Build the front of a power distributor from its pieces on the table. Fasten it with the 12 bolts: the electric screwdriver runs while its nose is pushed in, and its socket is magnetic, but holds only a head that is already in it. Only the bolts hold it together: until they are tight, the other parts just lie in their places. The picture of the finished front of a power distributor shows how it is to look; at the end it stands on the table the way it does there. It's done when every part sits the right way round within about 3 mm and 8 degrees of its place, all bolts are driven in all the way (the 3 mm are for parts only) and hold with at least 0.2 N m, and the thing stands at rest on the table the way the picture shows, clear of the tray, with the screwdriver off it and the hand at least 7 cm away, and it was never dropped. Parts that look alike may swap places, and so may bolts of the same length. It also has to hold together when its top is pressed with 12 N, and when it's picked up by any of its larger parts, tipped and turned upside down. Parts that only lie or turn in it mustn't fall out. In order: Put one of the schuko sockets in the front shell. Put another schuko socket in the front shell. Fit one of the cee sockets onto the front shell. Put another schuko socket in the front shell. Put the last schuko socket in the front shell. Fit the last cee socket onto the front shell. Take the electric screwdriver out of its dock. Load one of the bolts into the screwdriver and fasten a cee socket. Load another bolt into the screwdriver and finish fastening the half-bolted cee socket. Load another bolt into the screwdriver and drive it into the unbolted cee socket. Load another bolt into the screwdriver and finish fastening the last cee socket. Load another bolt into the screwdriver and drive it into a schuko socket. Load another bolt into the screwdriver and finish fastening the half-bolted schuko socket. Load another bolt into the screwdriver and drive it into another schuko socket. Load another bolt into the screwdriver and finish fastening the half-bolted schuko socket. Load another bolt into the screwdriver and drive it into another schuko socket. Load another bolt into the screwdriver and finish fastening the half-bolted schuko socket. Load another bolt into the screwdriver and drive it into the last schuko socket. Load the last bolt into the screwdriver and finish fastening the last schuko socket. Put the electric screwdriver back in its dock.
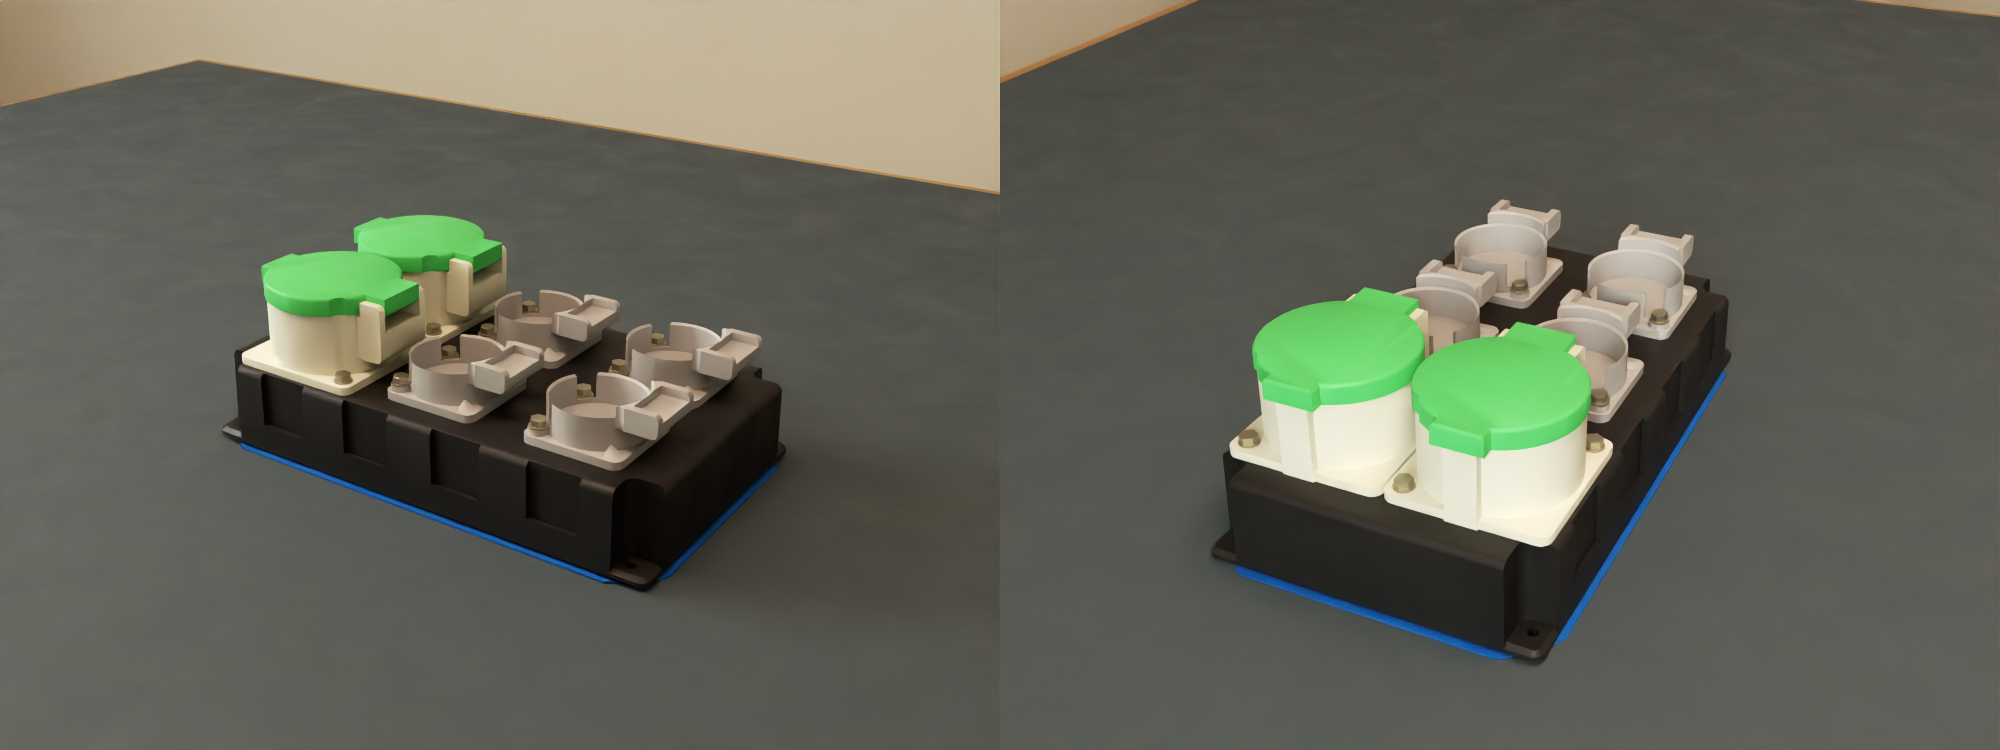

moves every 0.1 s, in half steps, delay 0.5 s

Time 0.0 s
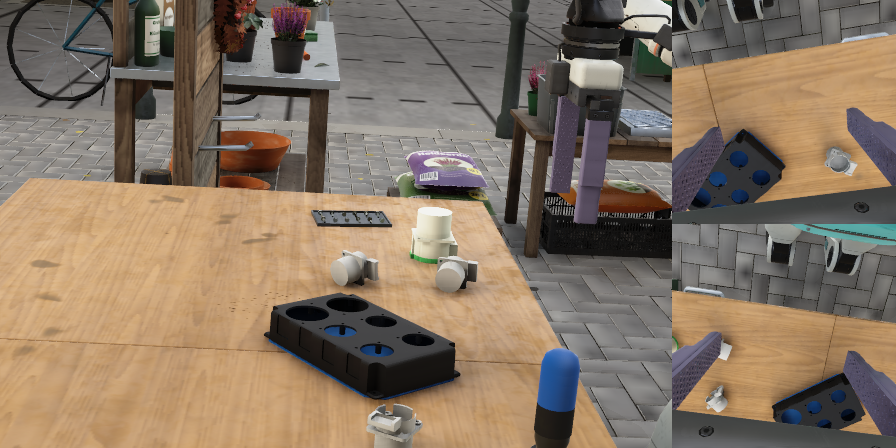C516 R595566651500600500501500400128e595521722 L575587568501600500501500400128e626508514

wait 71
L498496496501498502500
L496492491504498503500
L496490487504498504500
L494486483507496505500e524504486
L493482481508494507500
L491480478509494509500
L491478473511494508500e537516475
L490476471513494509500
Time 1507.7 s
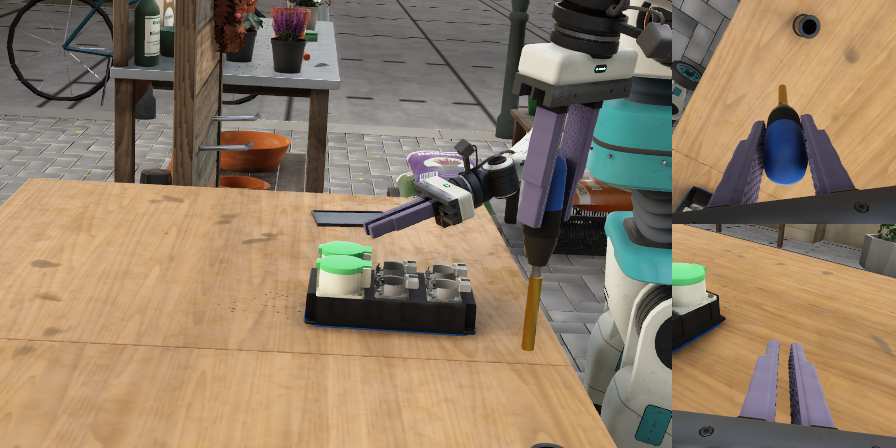C516 R522639713413531462460500592011e624595795 L556578516492599509427500431036e624533547

L498518487
L498508496
hold
hold
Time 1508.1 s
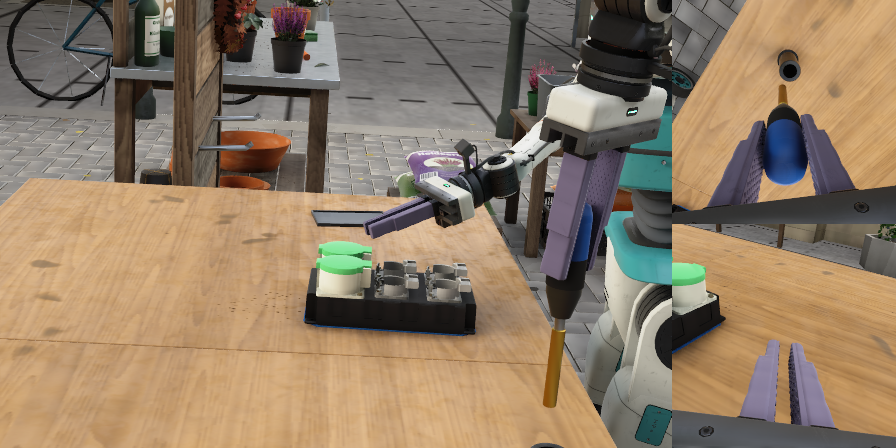C516 R522639713413531462460500592011e624595795 L559585497491599509432500427036e613534547

hold
hold
hold
hold
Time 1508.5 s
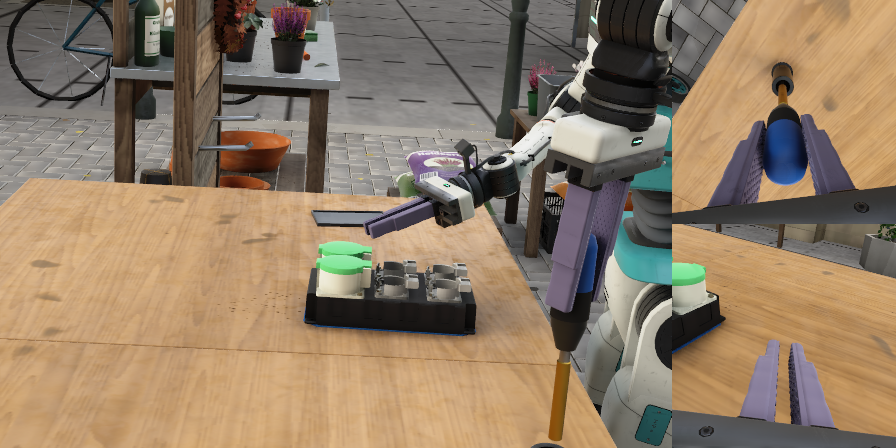C516 R522639713413531462460500592011e624595795 L559590492492599508433500426036e609535547

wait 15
L500502500
L499510503
L499522503
L501532502
L501542502
L501548502
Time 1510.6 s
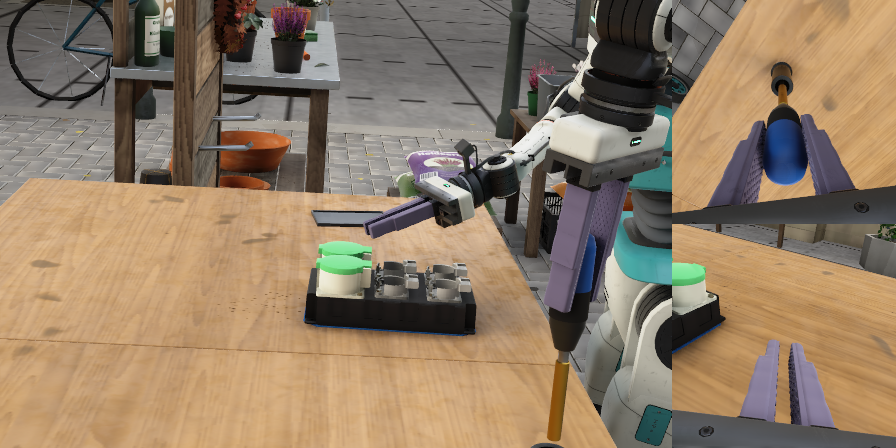C516 R522639713413531462460500592011e624595795 L559590492491599508433500426036e609535547

L500552500
L500556500
L500558500
L501556502
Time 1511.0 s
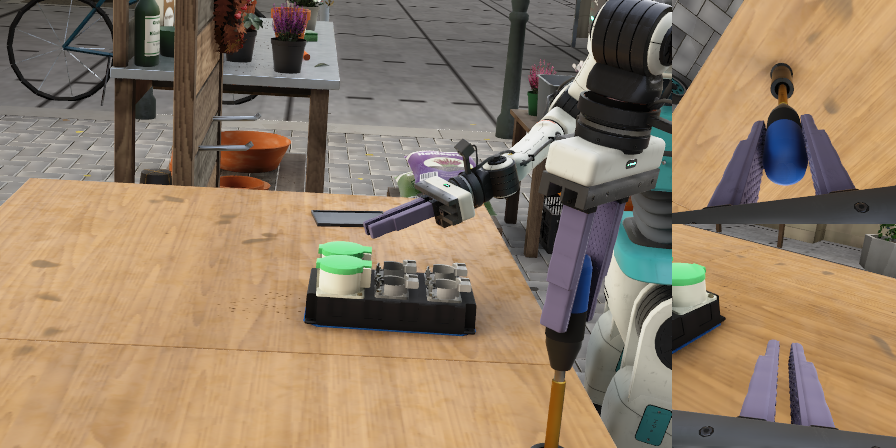C516 R522639713413531462460500592011e624595795 L559596493491599508433500426036e610535547

L500544500
L500532500
L500518500
L503510501
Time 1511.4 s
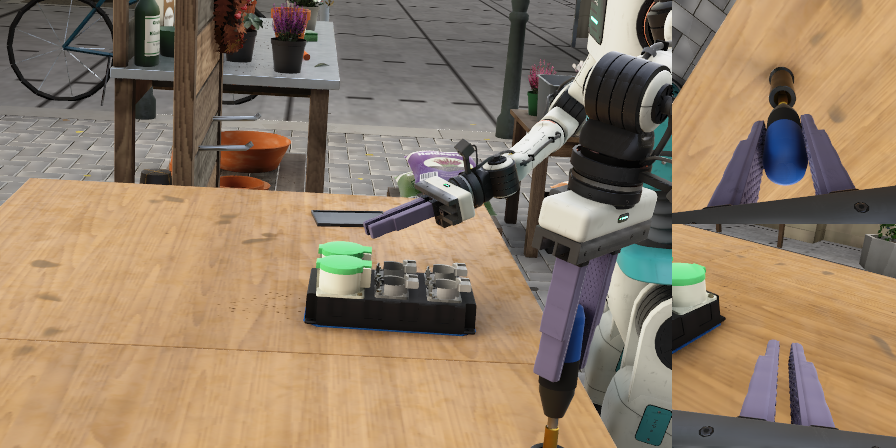C516 R522639713413531462460500592011e624595795 L558609493491599508433500426036e611536547

hold
hold
hold
hold
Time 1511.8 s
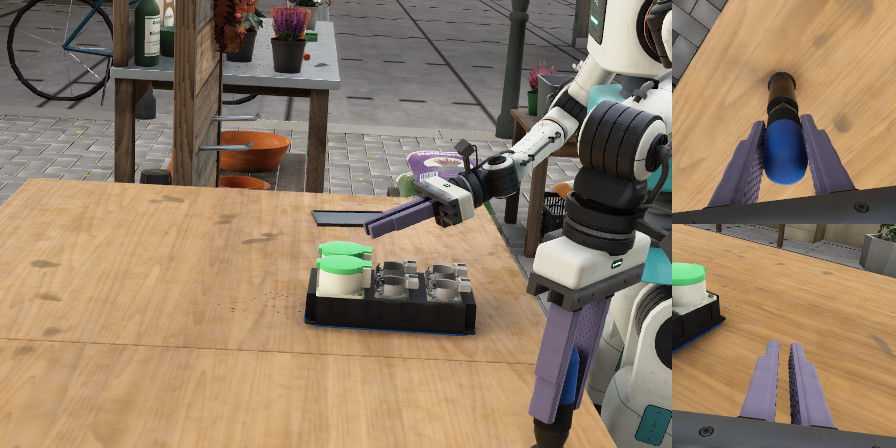C516 R522639713413531462460500592011e624595795 L558618493491599508433500426036e609538547

hold
hold
L500500500501500502528
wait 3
L500500500
hold
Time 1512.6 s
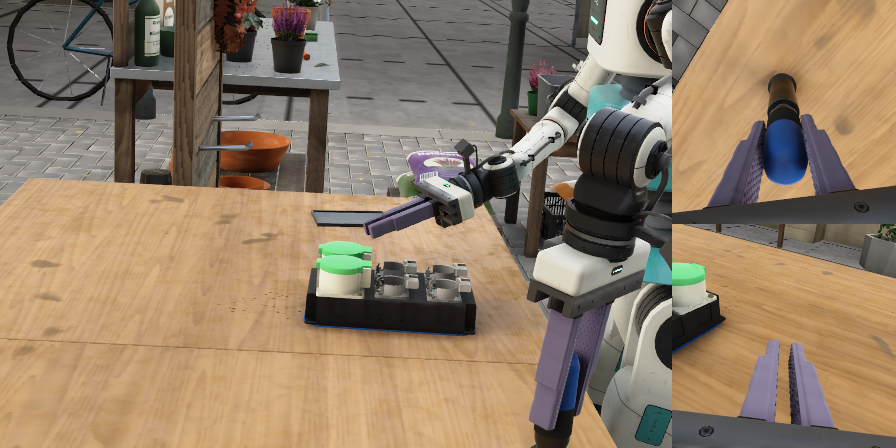C516 R522639713413531462460500592011e624595795 L559619493491599507433500426036e609538547

L500498500
L502490499
L504480498
L503466496
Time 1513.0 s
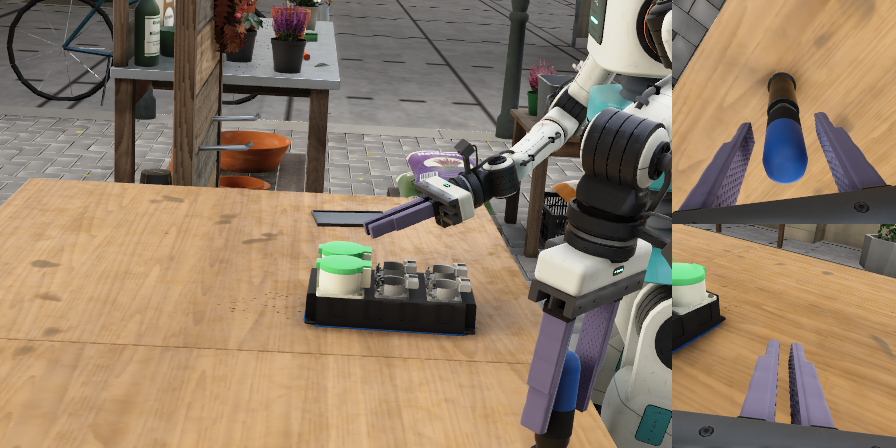C516 R522639713413531462460500592011e624595795 L559619493491599508433499426064e609538547

L503454496
L504444496
L506440495
L506446495
L504458496
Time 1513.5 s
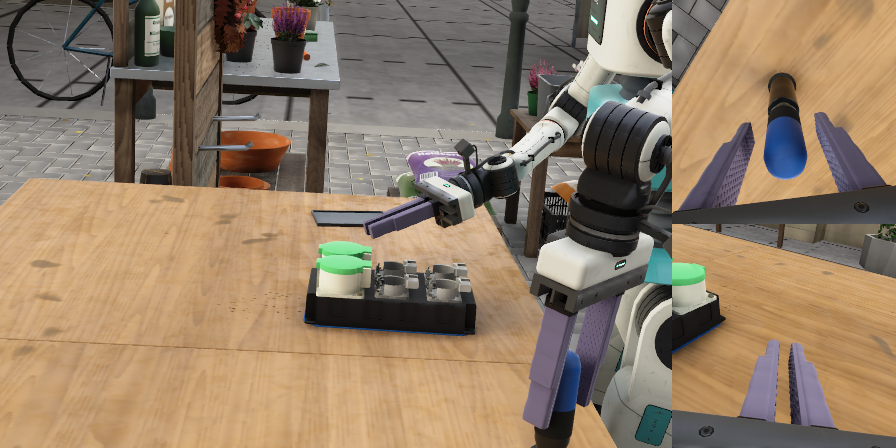C516 R522639713413531462460500592011e624595795 L559617492491599508433499426064e610537547

L501472497
L500484500
L502494499
L502498499
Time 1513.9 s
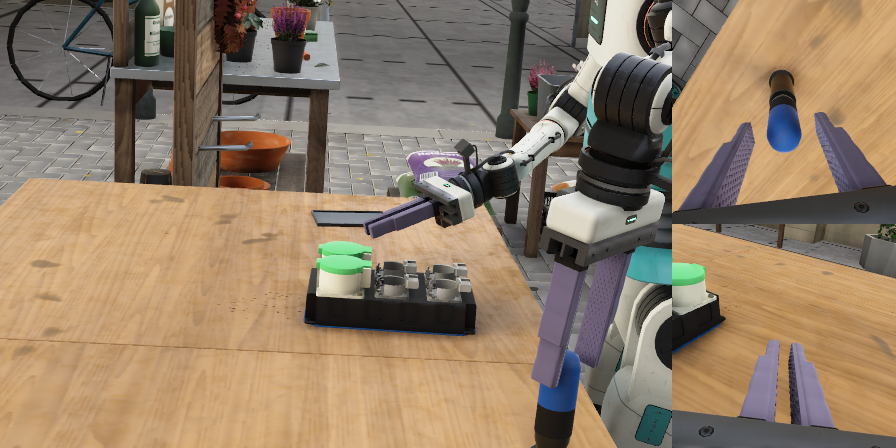C516 R522639713413531462460500592011e624595795 L560605491491599508433499426064e611536547

hold
hold
hold
hold
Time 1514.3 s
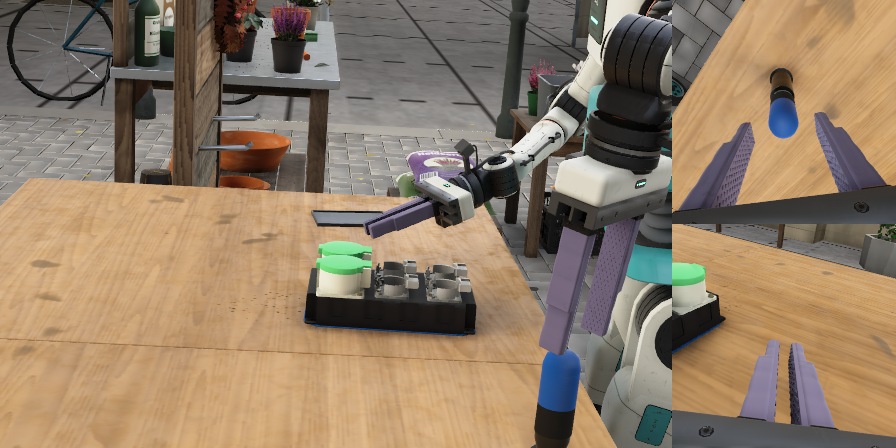C516 R522639713413531462460500592011e624595795 L560598491491599508433499426064e611535547

hold
hold
hold
hold
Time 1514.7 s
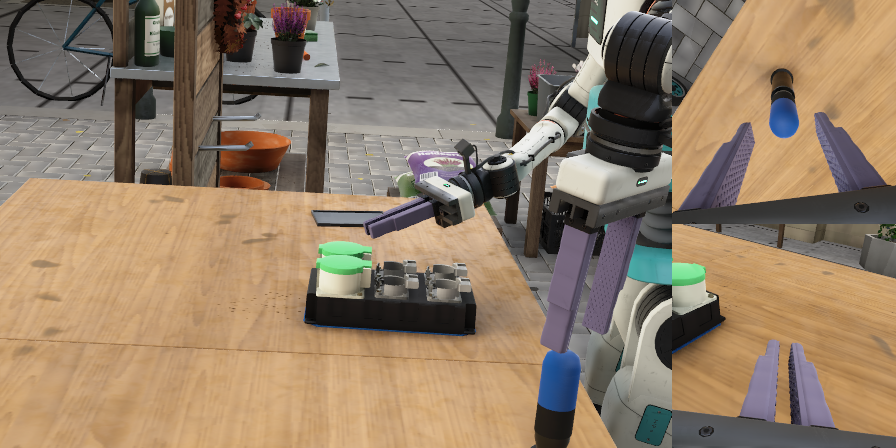C516 R522639713413531462460500592011e624595795 L561598491491599508433499426064e611535547

hold
hold
hold
hold
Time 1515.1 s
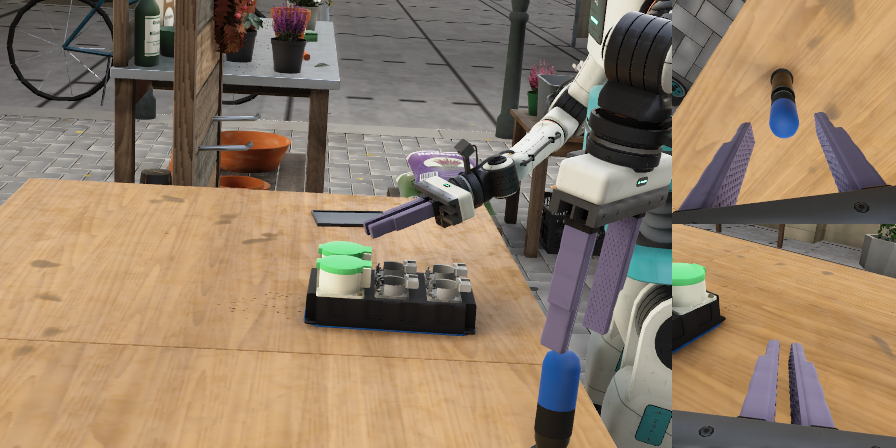C516 R522639713413531462460500592011e624595795 L561598491491599508433499426064e611535547

done
